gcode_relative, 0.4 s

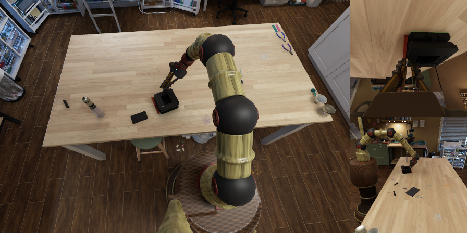R 650 199 100, -30 64 -71, -91 -42 1, 13. Base. Camera 42 187 965, 41 -4 -91, -9 -100 0

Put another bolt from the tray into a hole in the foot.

G91 G1 X0.2 Y-3.5 Z-2.1 A14.9 B6.6 C-2.9 S13.1
